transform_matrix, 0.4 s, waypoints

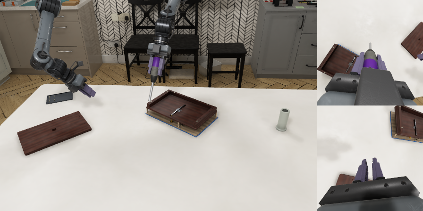R 232 -287 137, -12 58 -80, 64 67 39, 17. L 359 19 270, 46 -33 -83, -54 -84 4, 35. Base. Camera 1465 -169 812, -83 15 -54, 20 98 -5
right matrix: -0.763 0.636 -0.119 0.232 0.465 0.667 0.582 -0.287 0.450 0.389 -0.804 0.137; gripper: 0.017
left matrix: 0.709 -0.538 0.457 0.359 -0.427 -0.842 -0.329 0.019 0.562 0.038 -0.827 0.270; gripper: 0.035
base: 0.000 0.000 0.000

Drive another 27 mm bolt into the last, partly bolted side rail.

right matrix: -0.914 0.305 -0.266 0.131 0.221 0.927 0.301 -0.414 0.339 0.217 -0.916 0.112; gripper: 0.014
left matrix: 0.708 -0.537 0.458 0.359 -0.427 -0.842 -0.329 0.020 0.562 0.038 -0.826 0.271; gripper: 0.025
